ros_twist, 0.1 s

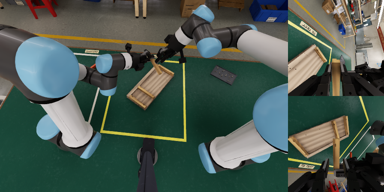R 451 -24 229, -11 51 -85, -59 66 47, 36. L 470 37 208, 59 -66 -46, 9 -51 85, 18. Camera -96 7 845, 47 5 -88, 11 -99 0

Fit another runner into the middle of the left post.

right_twist: {linear: {x: -0.006, y: 0.032, z: -0.048}, angular: {x: 0.00, y: 0.00, z: 0.00}}
right_gripper: {position: 0.036}
left_twist: {linear: {x: 0.000, y: 0.000, z: 0.000}, angular: {x: 0.00, y: 0.00, z: 0.00}}
left_gripper: {position: 0.010}
